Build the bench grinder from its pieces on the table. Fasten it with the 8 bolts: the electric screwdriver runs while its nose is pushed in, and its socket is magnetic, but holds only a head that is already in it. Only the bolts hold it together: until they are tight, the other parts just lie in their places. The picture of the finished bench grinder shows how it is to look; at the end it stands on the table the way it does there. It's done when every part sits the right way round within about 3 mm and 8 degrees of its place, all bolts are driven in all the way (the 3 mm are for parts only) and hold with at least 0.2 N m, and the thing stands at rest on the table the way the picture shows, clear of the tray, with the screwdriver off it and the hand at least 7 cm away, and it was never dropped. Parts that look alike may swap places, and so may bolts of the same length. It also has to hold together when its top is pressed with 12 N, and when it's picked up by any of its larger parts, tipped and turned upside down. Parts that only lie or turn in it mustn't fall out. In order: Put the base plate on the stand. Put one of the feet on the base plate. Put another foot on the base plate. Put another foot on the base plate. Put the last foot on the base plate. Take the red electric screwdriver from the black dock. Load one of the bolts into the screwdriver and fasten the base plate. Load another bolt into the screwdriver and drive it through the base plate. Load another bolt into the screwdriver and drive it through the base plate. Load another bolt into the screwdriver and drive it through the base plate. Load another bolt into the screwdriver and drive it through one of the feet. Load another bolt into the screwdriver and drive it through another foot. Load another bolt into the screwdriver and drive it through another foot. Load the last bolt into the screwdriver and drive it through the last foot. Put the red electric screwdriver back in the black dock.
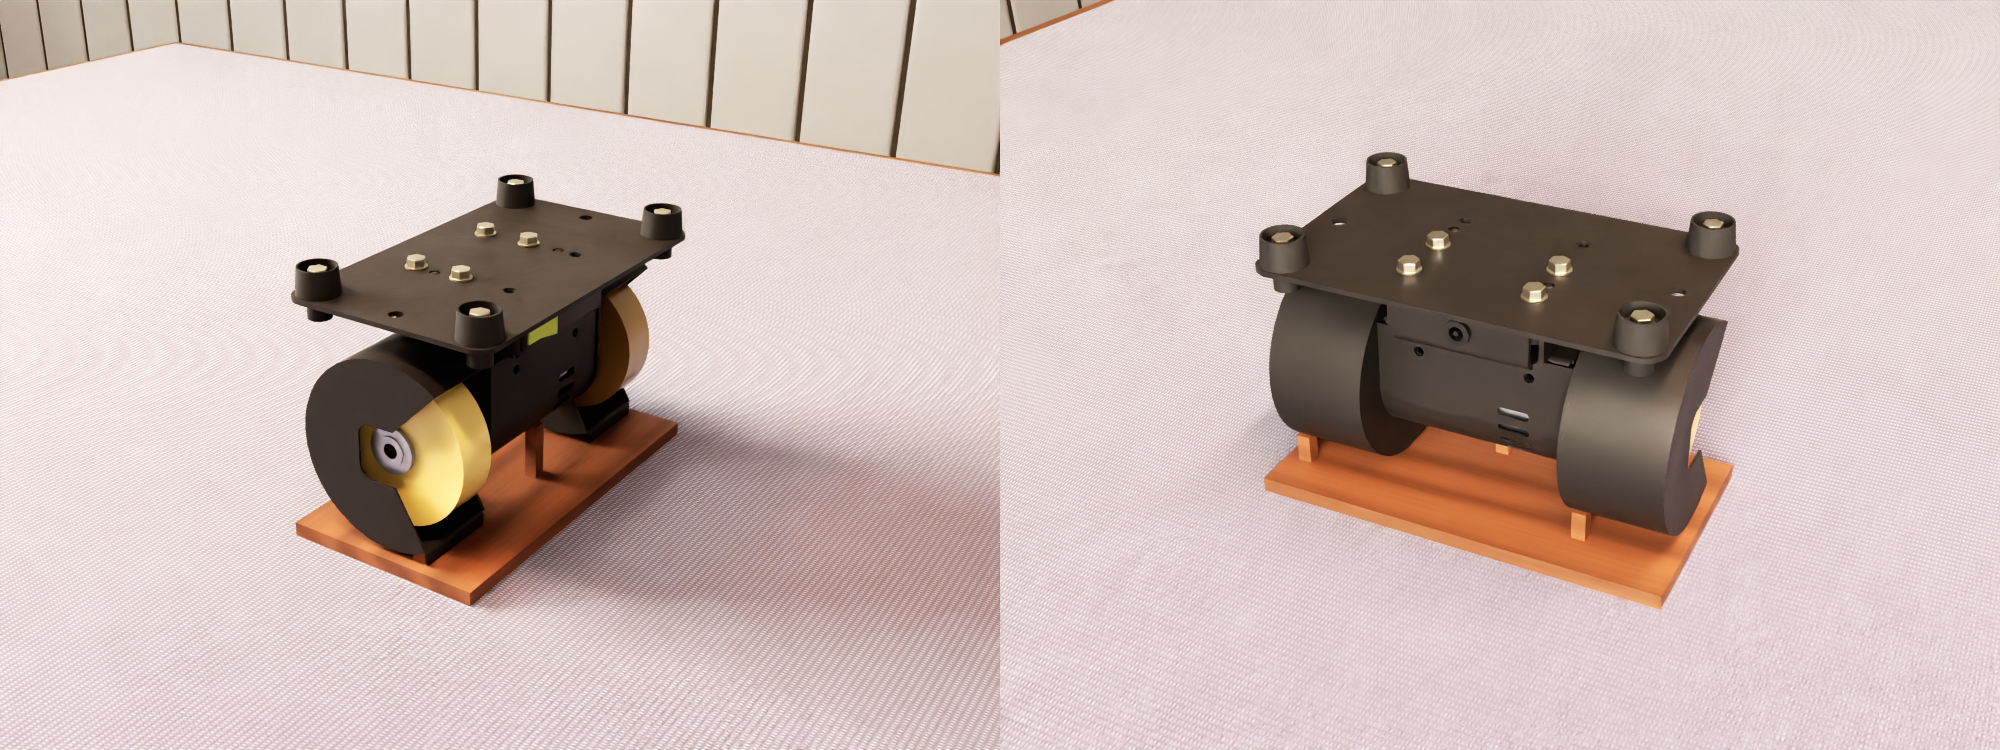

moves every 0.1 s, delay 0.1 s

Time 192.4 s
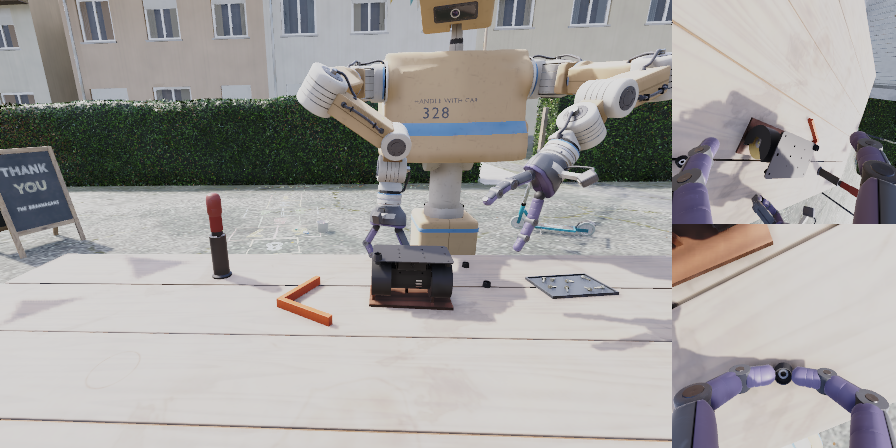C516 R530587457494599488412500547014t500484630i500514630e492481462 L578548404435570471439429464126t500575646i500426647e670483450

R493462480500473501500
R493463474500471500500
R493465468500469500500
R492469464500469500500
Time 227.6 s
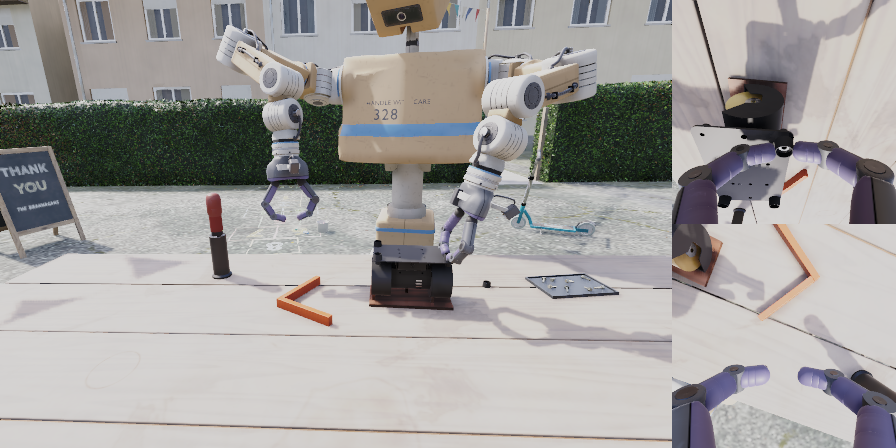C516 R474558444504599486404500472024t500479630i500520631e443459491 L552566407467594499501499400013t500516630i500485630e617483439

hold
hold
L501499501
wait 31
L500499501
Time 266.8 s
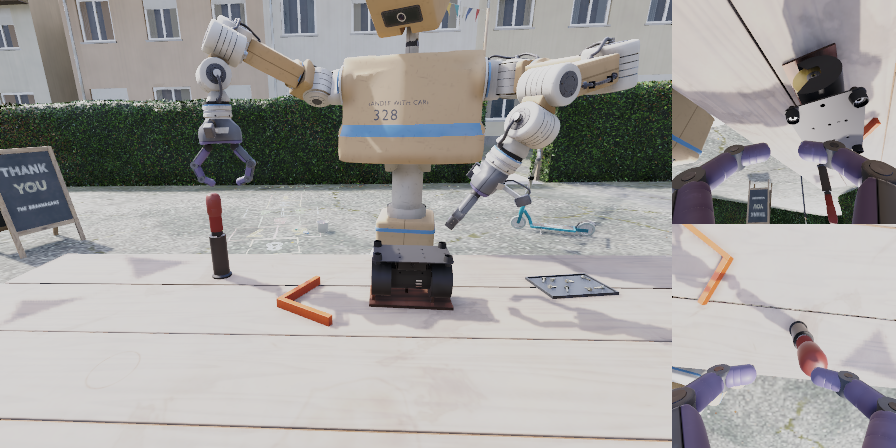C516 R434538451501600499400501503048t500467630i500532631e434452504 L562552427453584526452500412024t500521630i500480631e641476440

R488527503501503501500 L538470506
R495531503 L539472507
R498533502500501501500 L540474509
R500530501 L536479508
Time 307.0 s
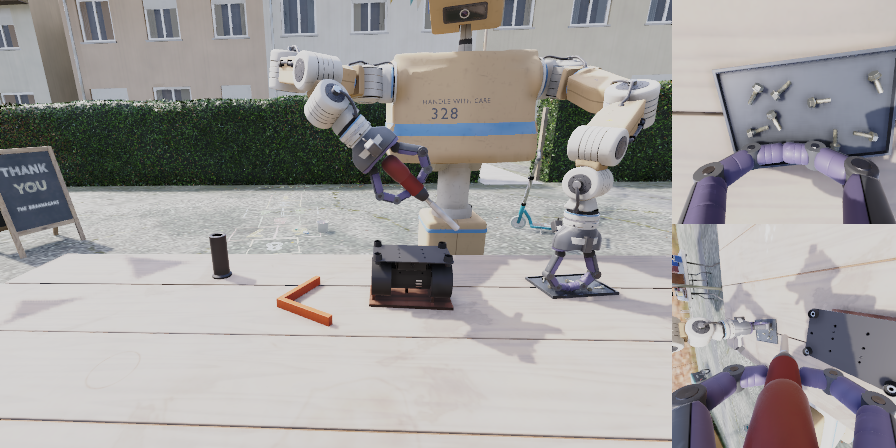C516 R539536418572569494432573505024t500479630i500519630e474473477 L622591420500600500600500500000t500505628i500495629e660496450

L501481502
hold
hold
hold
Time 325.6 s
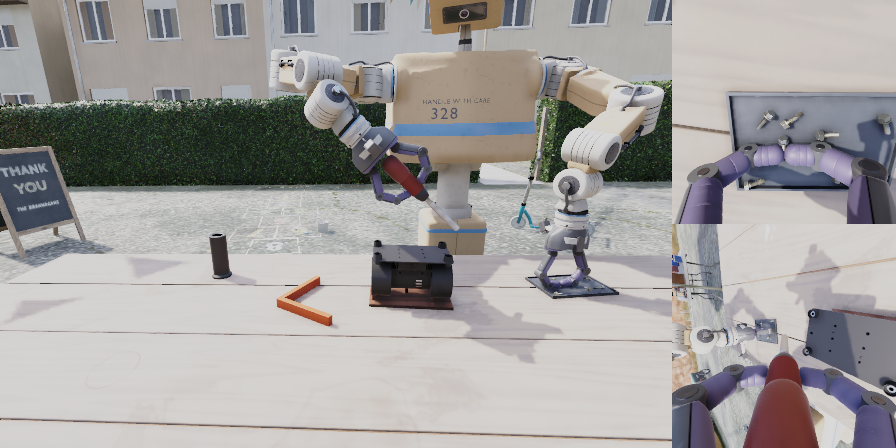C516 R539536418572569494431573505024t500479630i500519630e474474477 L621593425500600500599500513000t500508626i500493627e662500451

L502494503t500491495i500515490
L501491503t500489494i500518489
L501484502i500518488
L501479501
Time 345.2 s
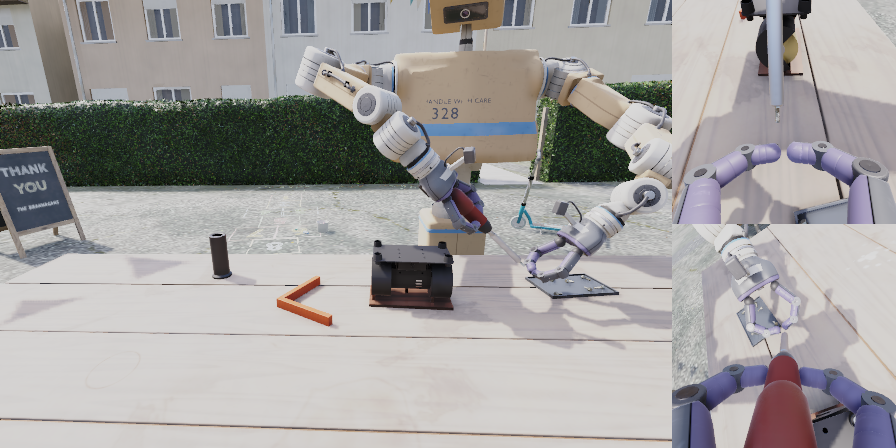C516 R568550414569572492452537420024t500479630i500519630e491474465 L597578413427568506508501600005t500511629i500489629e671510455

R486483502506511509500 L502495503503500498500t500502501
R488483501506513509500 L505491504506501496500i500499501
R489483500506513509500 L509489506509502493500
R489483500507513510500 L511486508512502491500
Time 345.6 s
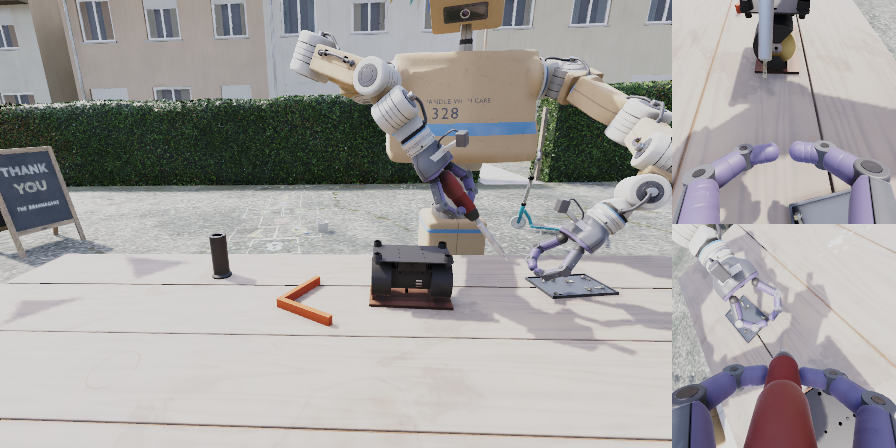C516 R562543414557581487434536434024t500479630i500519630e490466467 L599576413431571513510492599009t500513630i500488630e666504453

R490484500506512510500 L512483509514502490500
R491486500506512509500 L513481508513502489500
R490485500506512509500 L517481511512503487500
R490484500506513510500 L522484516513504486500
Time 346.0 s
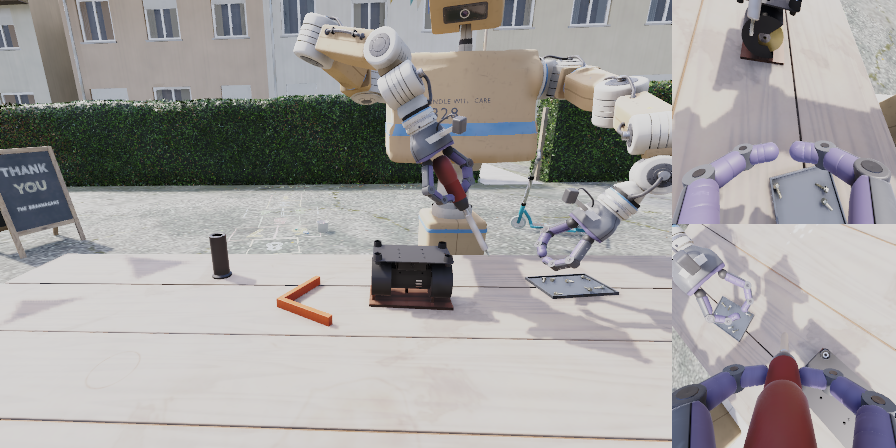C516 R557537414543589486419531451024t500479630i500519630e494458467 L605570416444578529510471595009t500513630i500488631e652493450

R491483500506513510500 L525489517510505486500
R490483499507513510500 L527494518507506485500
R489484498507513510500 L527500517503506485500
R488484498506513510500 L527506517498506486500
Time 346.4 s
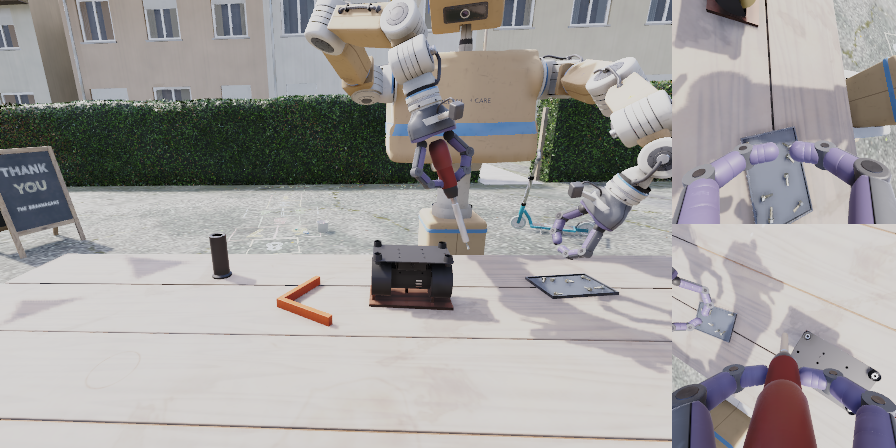C516 R551531413527596489407523472023t500479630i500519630e501451466 L617568422465584541509459591009t500513630i500488631e650487449

R488485499506513510500 L525512518494506486500e523491496
R488486499506514510500 L523514518491506486500
R489490498506513510500 L519514515487506488500
R490495497506512510500 L514514513486505489500
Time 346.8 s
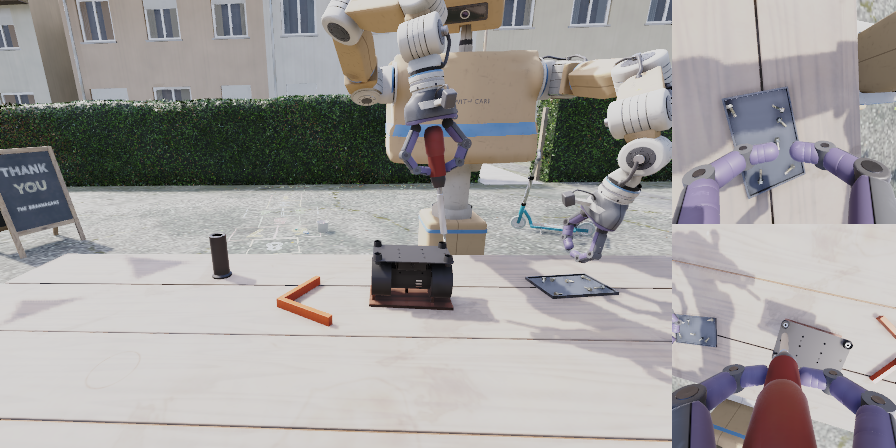C516 R545526412511599494401511493023t500479630i500519630e512446465 L627575428485594531509471595009t500513630i500488631e665484448

R492503498505511508500 L509515509486503491500
R494509499504509506500 L507516507486502492500
R496513500502505504500t500514493 L504516506488501493500
R497513501501502503500 L503514506492501495500
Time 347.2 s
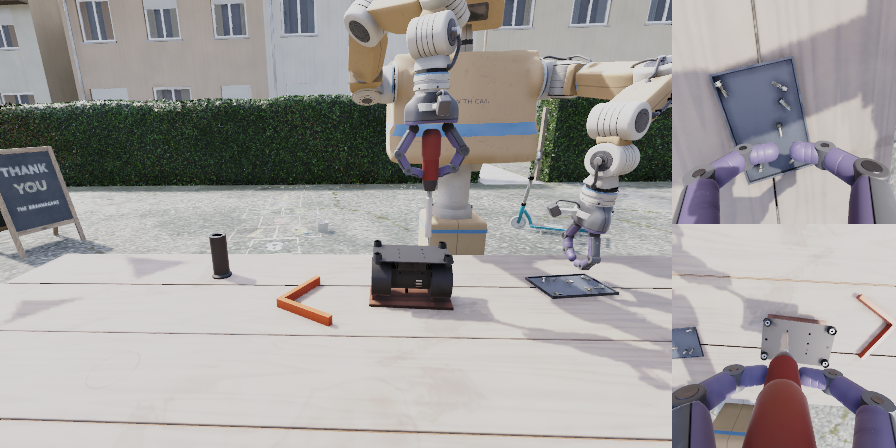C516 R543530411502600500400502506023t500479630i500519630e522450463 L631582430498599511510489599009t500513630i500488631e671487448

R498510502 L503510504495501497500
R500505501 L502506503
R500502502 L501503502
hold
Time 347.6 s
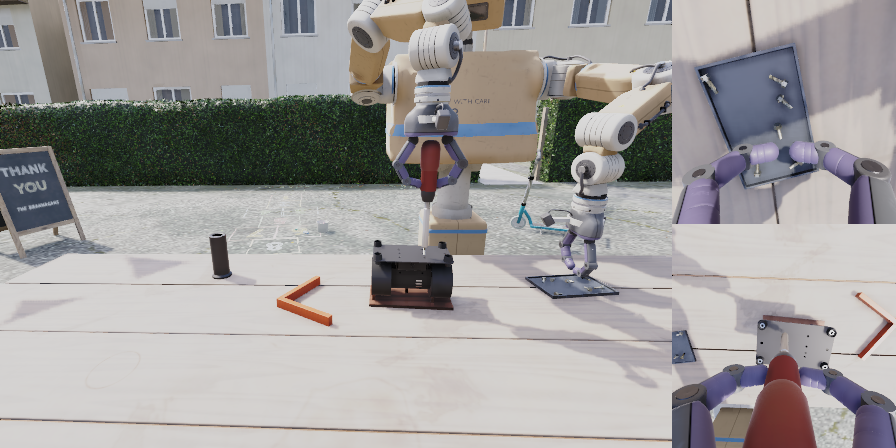C516 R542534411500600501400500507023t500479630i500519630e523452462 L632586431501600507510493599009t500513630i500488631e671489449

Ri500478486
L500498502
R500498502
L500498501
hold
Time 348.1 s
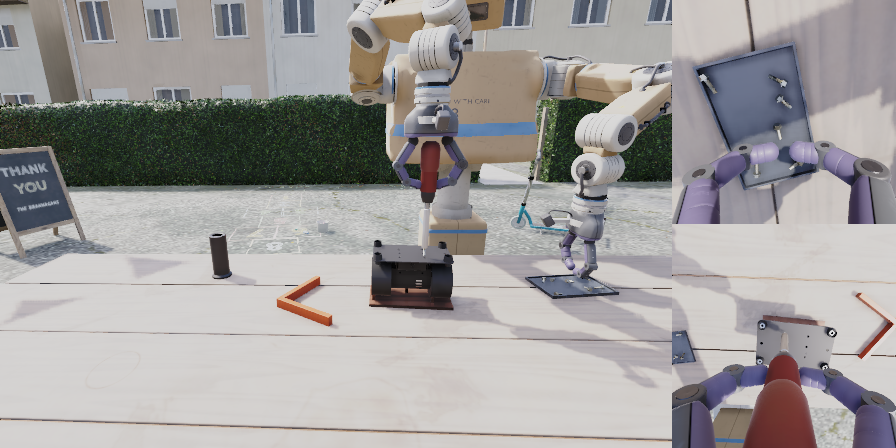C516 R542534410500600500400500507023t500479630i500519630e523452462 L632586431501600507510493599009t500513630i500488631e672489449

hold
hold
hold
hold
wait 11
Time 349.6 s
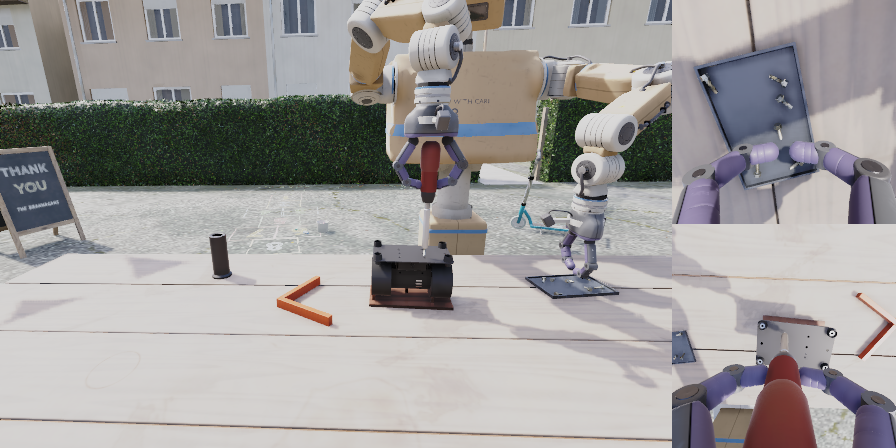C516 R542534410500600500400500507023t500479630i500519630e522452462 L632586431501600507511493599009t500513630i500488631e671489449

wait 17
Rt500514492
hold
hold
hold
hold
hold
hold
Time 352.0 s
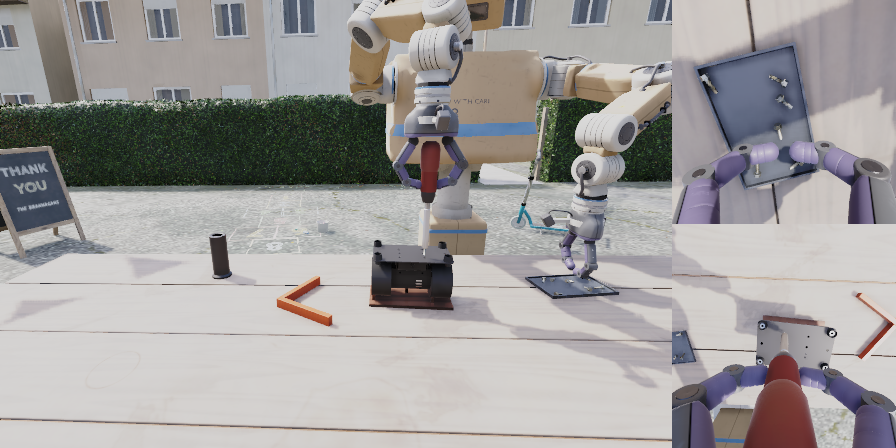C516 R542534410500600500400500507023t500479630i500519630e522452462 L632586431501600507511493599009t500513630i500488631e671489449

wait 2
R500499504
R501501506
R500502505
hold
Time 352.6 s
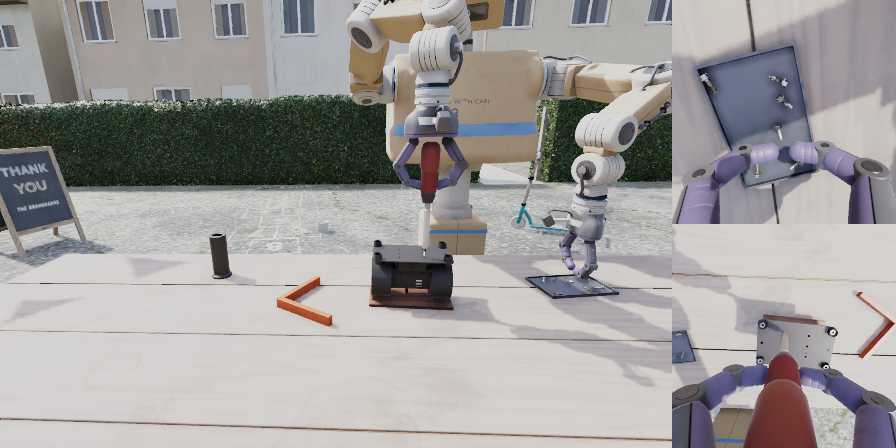C516 R543534411500600500400500507023t500479630i500519630e521452462 L632586431501600507511493599009t500513630i500488631e671489449

R499500502
R500500503
R500500503
R499500503
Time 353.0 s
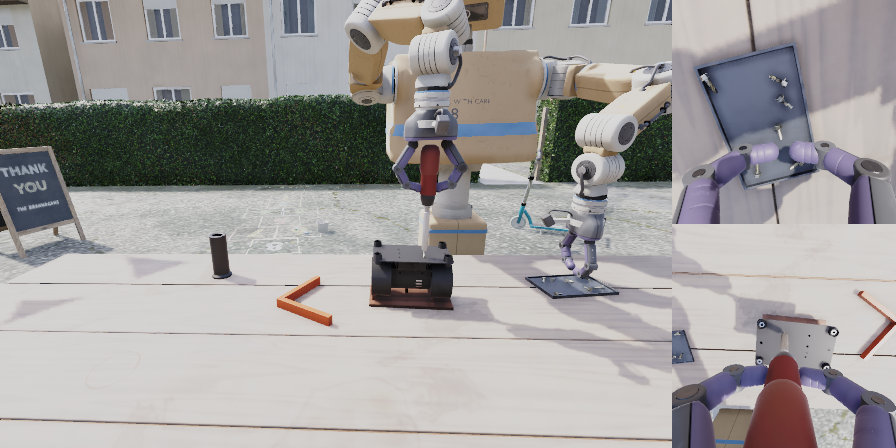C516 R542535412500600500400500507023t500479630i500519630e521452462 L632586430501600507511493599009t500513630i500488631e671489449

R499500502
hold
Ri500478487
hold
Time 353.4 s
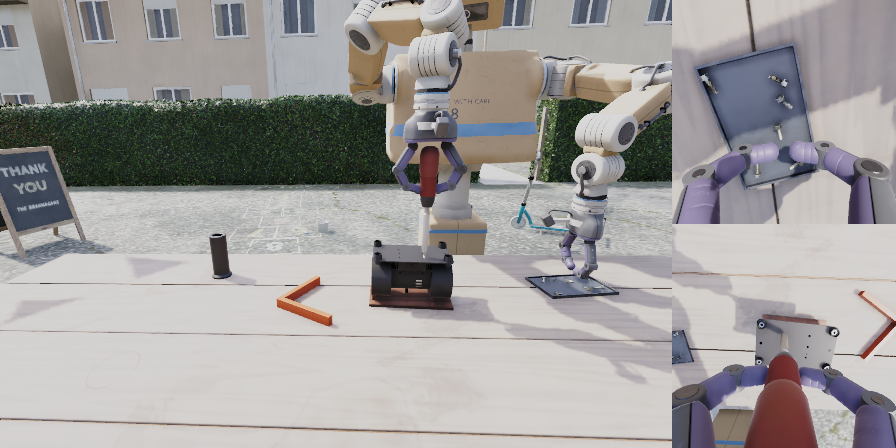C516 R542536411500600500400500507023t500479630i500519630e521453462 L632586430501600507511493599009t500513630i500488631e671489449

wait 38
R500500503
R500503502
R499504502
R499503502
hold
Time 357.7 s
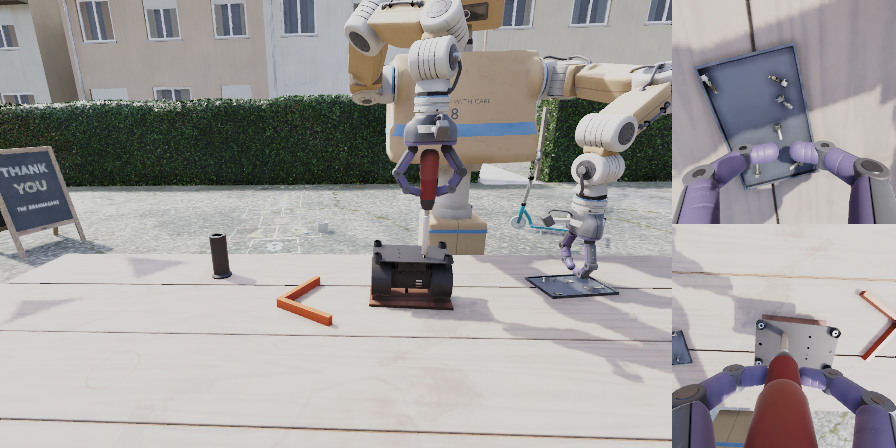C516 R542538411500600500400500507023t500479630i500519630e520454461 L632586430501600507511493599009t500513630i500488631e671489449

R500501503
hold
R500501502
hold
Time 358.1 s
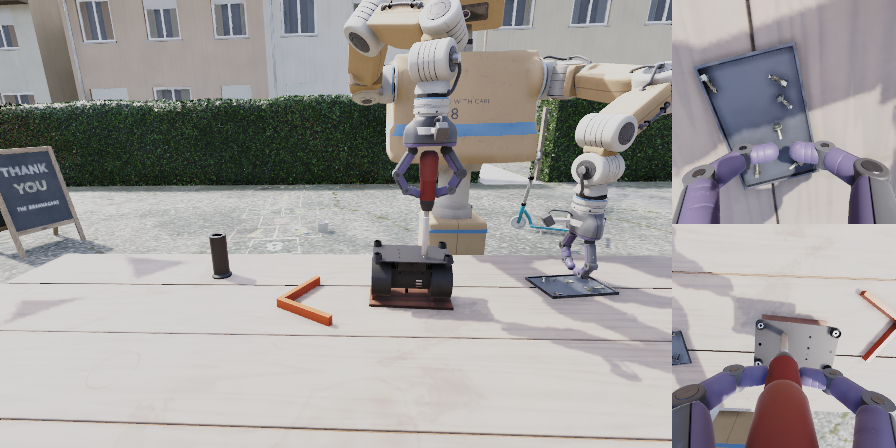C516 R542538412500600500400500507023t500479630i500519630e521454461 L632586431501600507510493599009t500513630i500488631e671489449

hold
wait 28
R500502502
hold
R500503503
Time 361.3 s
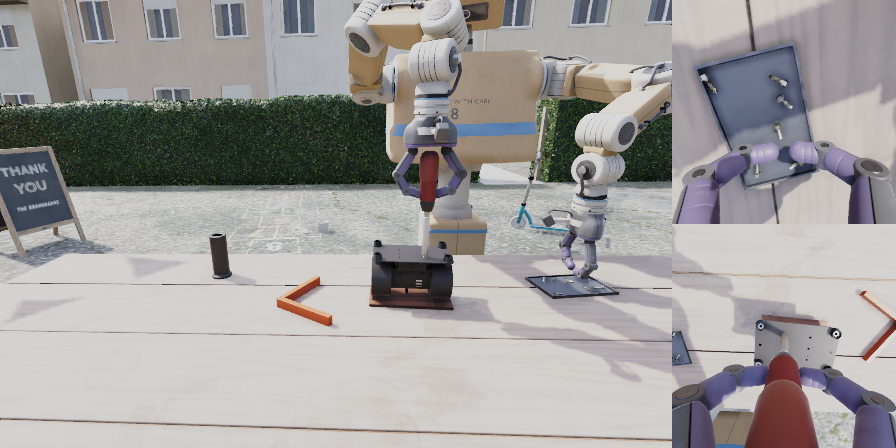C516 R542538411500600500400500507023t500479630i500519630e521454461 L632586431501600507511493599009t500513630i500488631e671489449

hold
hold
R499503502
R500505502
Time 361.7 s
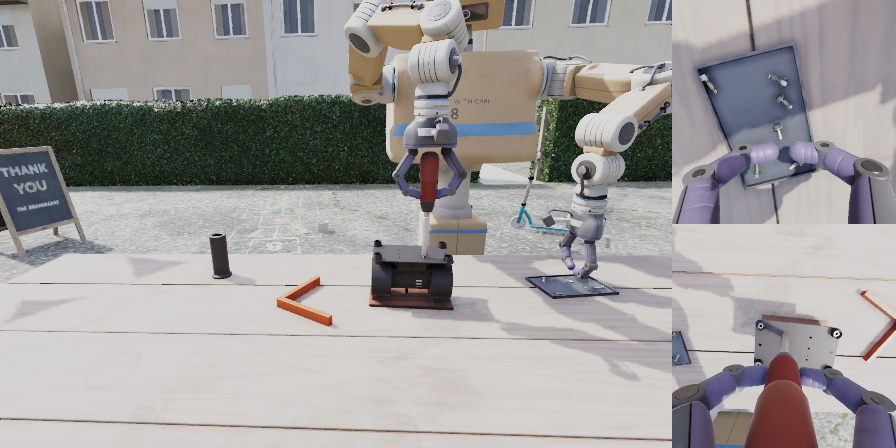C516 R542539412500600500400500507023t500479630i500519630e521454461 L632586431501600507511493599009t500513630i500488631e671489449

R500505502
R500505502
R500506503i500479488
R500507503
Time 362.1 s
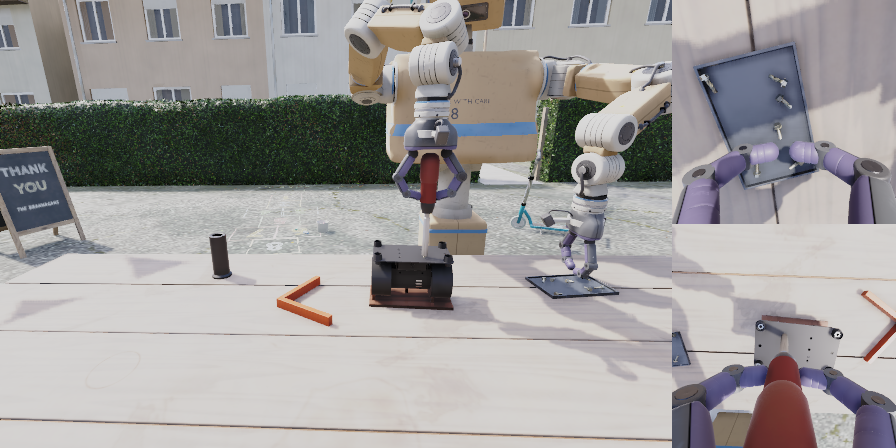C516 R543539412500600500400500507024t500479629i500519629e521455461 L632586431501600507511493599009t500513630i500488631e671489449

R499508502
R499508502i500478489
hold
hold
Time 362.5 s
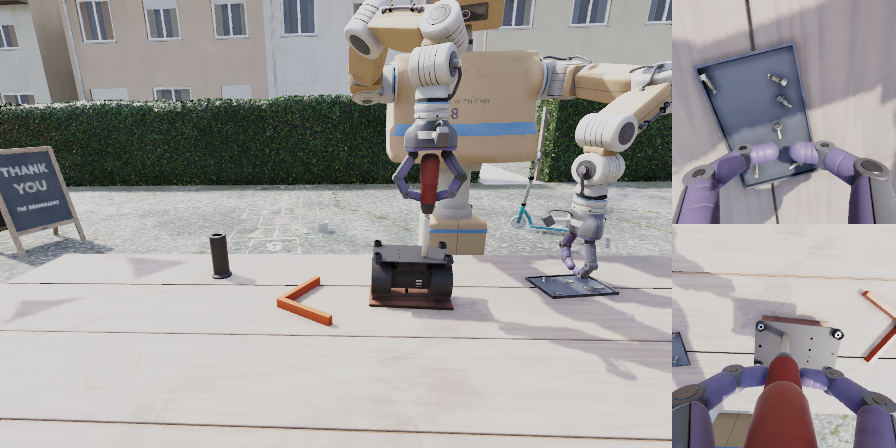C516 R543540411500600500400500507024t500479629i500519629e521455461 L632586431500600507511493599009t500513630i500488631e671489449

R499507502
hold
hold
R499507502
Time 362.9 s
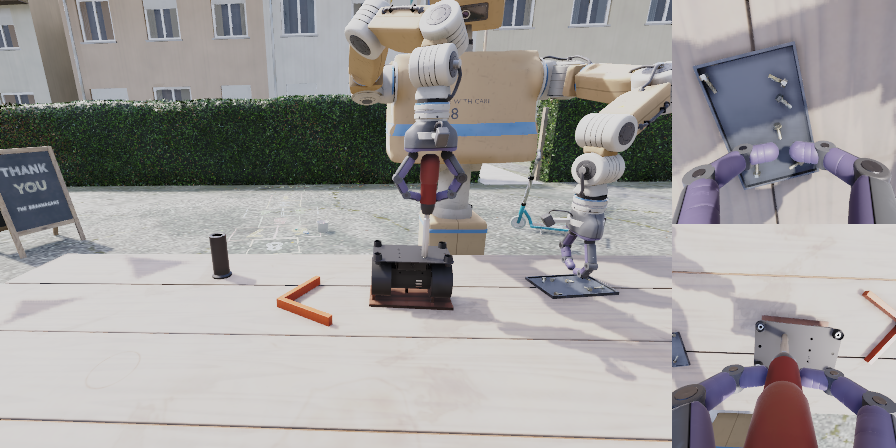C516 R543540411500600500400500507024t500479629i500519629e521455461 L632586431500600507511493599009t500513630i500488631e671489448

hold
R499507503
hold
R499507502
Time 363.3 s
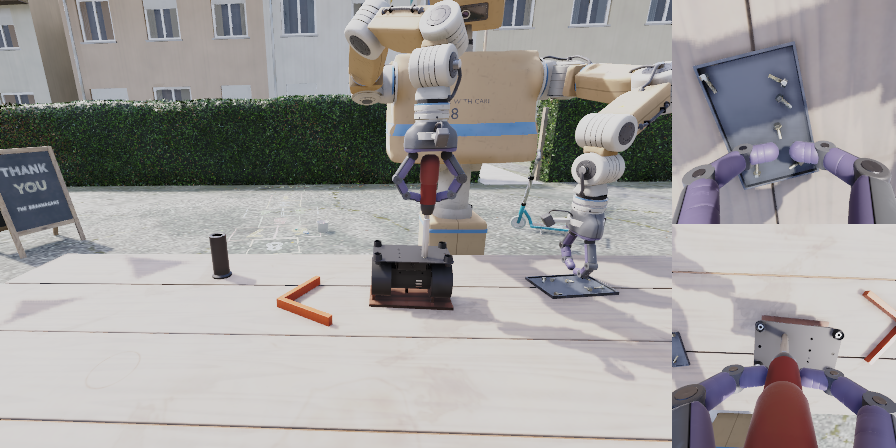C516 R543540411500600500400500507024t500479629i500519629e521455461 L632586431500600507511493599009t500513630i500488631e671489448

R499508502
hold
R499508502
hold
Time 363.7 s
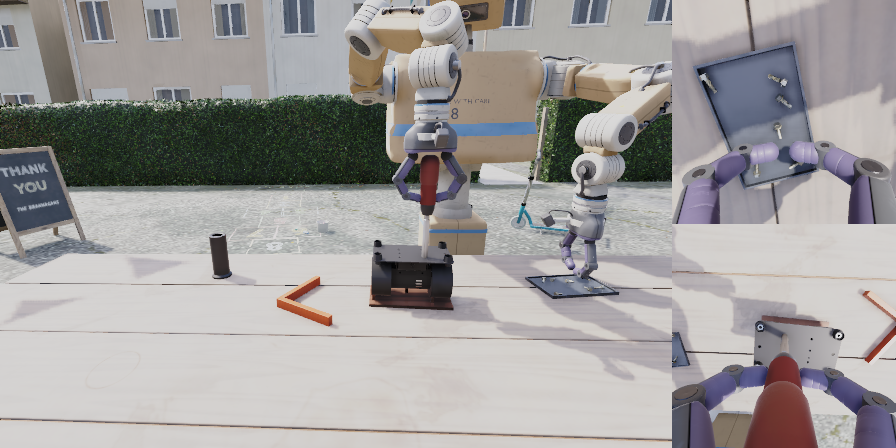C516 R543540411500600500400500507024t500479629i500519629e521456461 L632586431500600507511493599009t500513630i500488631e671489448

hold
R499508503
hold
hold
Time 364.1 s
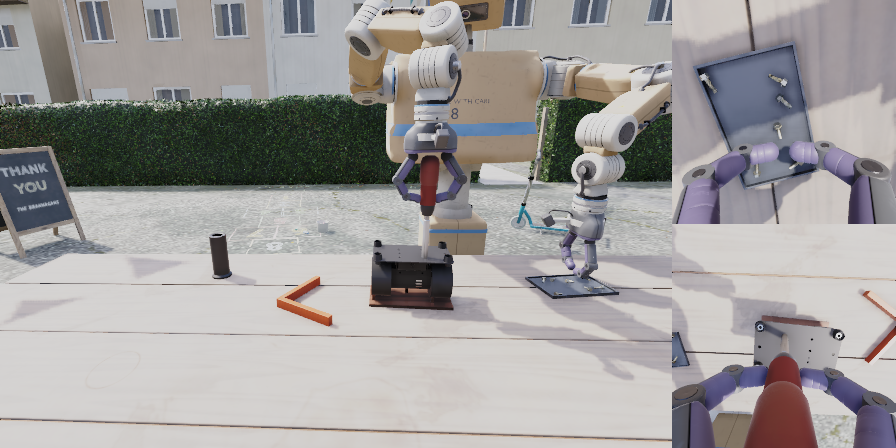C516 R543541411500600500400500507024t500479629i500519629e521456461 L632586431500600507511493599009t500513630i500488631e671489448

hold
R499506503500501500500
hold
hold
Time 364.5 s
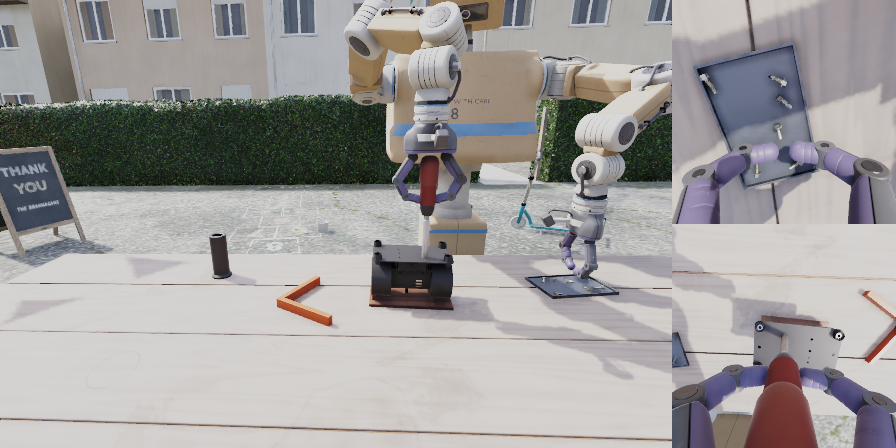C516 R542541411500600500400500507024t500479629i500519629e520456461 L632586431501600507511493599009t500513630i500488631e671489448

hold
hold
hold
hold
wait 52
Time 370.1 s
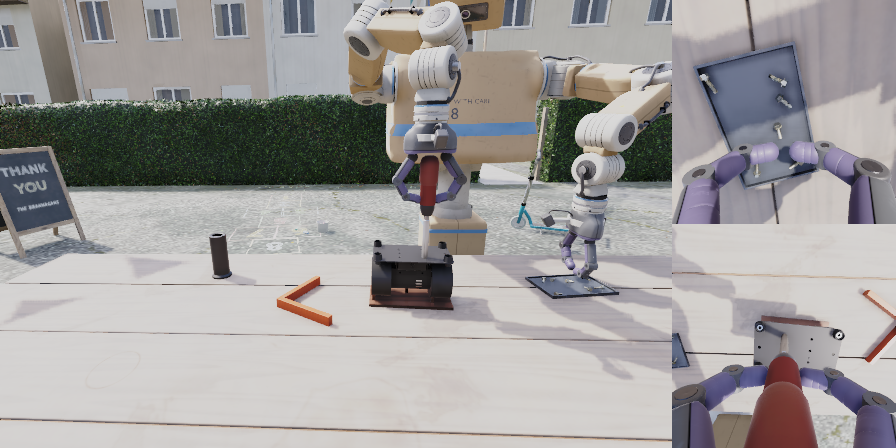C516 R542541411500600500400500508024t500479629i500519629e520456461 L632586431501600507511493599009t500513630i500488631e671489448

hold
hold
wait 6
R499505503 L500501501
R500502503 L500504500500499500500
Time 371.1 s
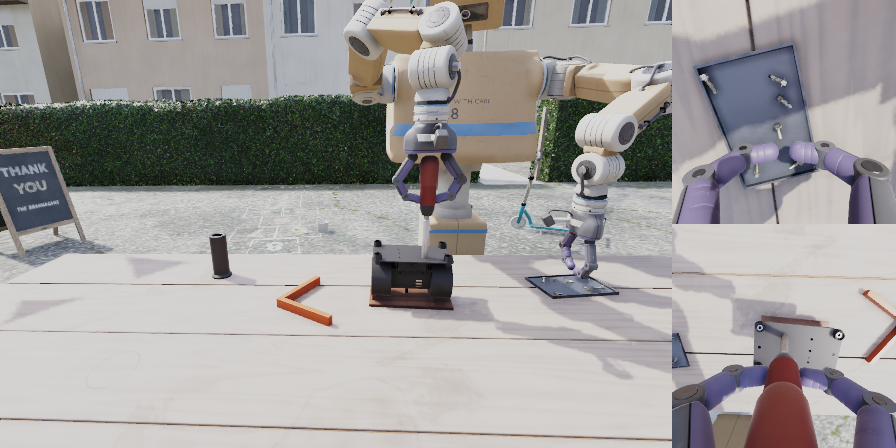C516 R542541411500600500400500508024t500479629i500519629e520456461 L632586431500600507511493599009t500513630i500488631e671489449

R500495503 L500506500
R500485502 L500507501500499500500
R500478502i500478488 L500507502
R500471502 L501506501499499500500
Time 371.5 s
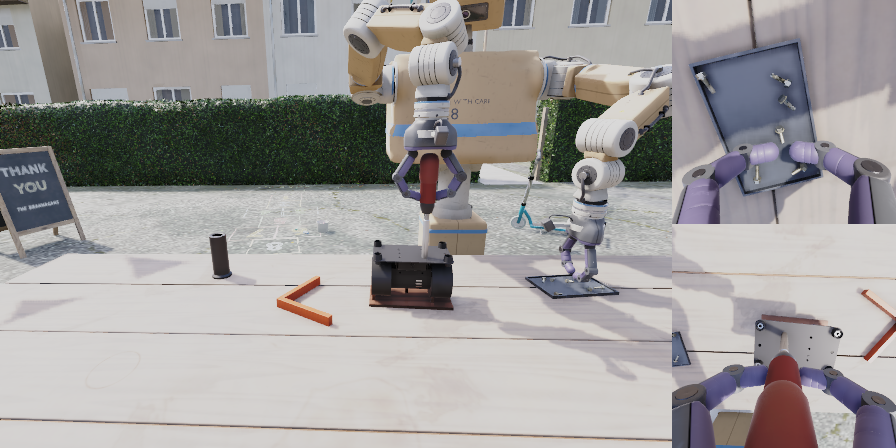C516 R542537411500600500400500508023t500480630i500519630e521452462 L632589430500600508509492599009t500513630i500488631e671492449

R499476503 L501505501
R499484503 L500506501
R499492503 L499506501
R500496502 L499505501
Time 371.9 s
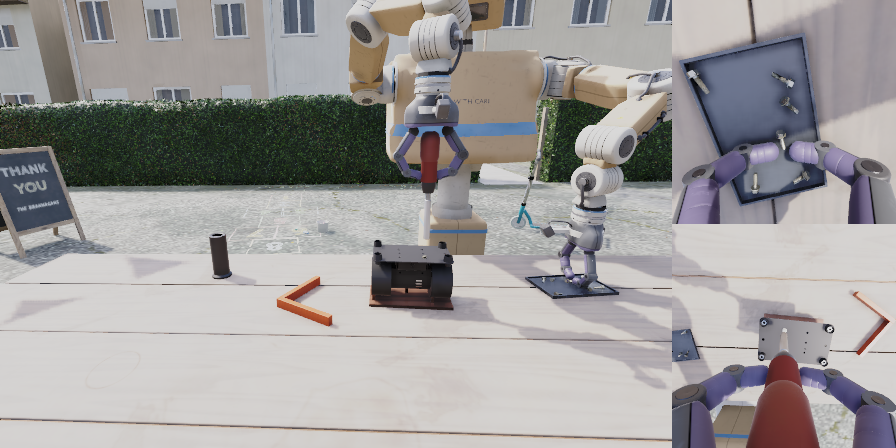C516 R542529412500600500400500507023t500480630i500519630e522449463 L632592430500600507508493599008t500513630i500488630e670493449

R500498502i500478486 L499506502
L499509502i500498503
L500509502i500497503
Lt500496500i500505500
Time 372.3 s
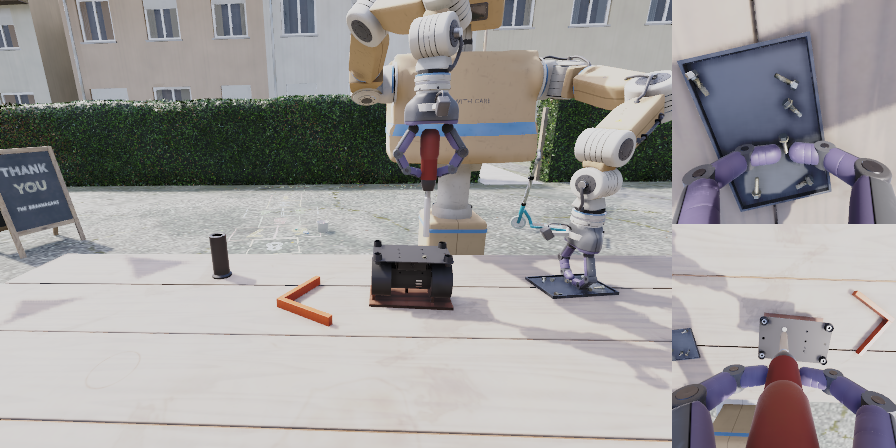C516 R542529412500600500400500508023t500480630i500519630e522449463 L632593429500600506508494599005t500512627i500490627e669494449

L500508503t500491496i500512495
L500508503t500488495i500517492
Li500514493
Lt500490496
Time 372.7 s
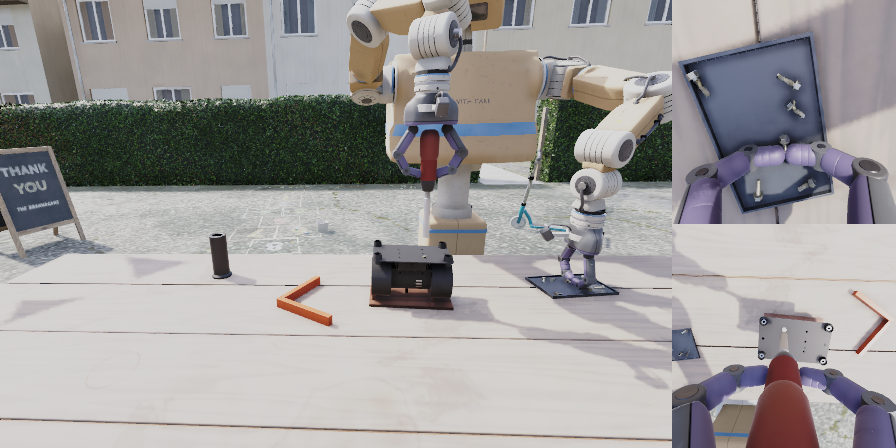C516 R542529412500600500400500507023t500480630i500519630e522449463 L631593429500600505508495600000t500509626i500493625e669494449

hold
hold
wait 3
L500504504
L500501504
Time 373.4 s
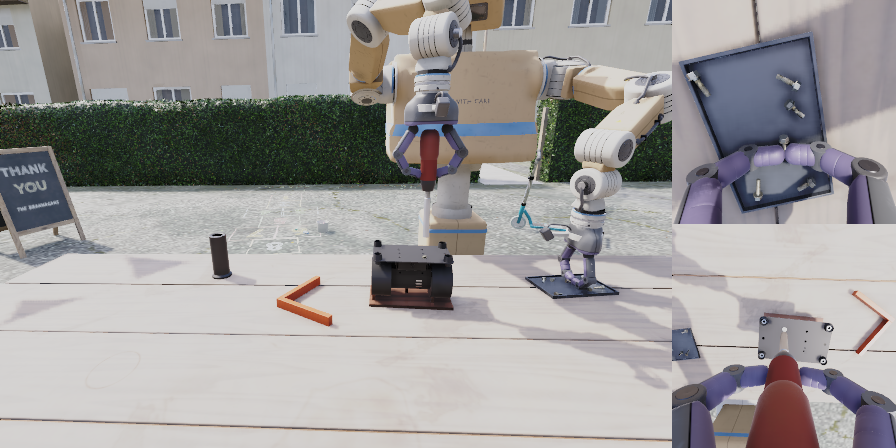C516 R542529412500600500400500508023t500480630i500519630e522449463 L631593429500600505508495600000t500508626i500493626e670494449

L500498503i500515492
L501495503
L501493502i500516490
L500490502t500489493i500518488
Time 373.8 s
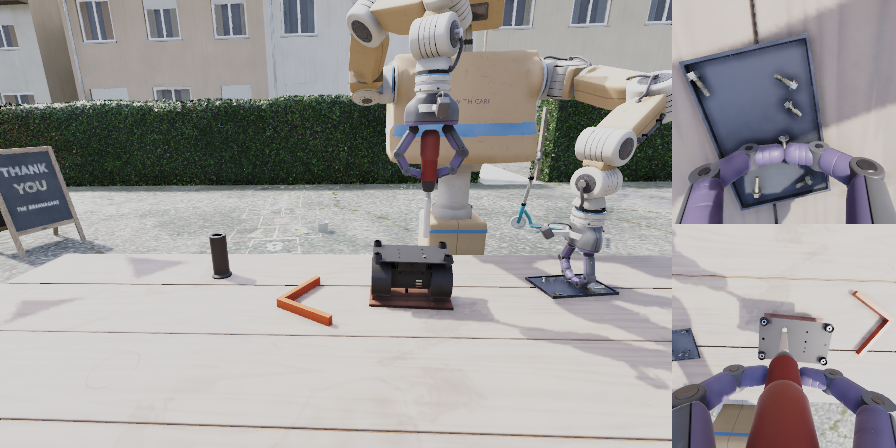C516 R542529412500600500400500507023t500480630i500519630e522449463 L632592430500600506508494599000t500508627i500493628e670493449

L500484502
L500481502
L500487502
L500495502i500518487
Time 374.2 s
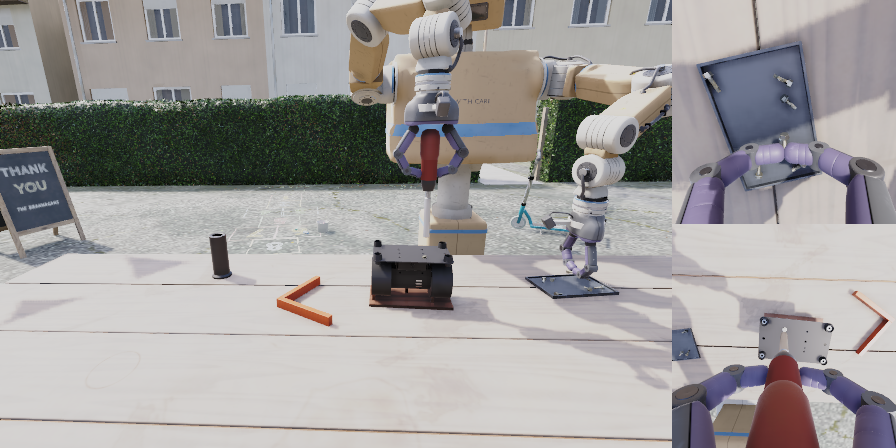C516 R542529412500600500400500507023t500480630i500519630e522449463 L632586430500600506509494599000t500508628i500493628e672490449

L500498501
Lt500489493
hold
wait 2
Li500518486
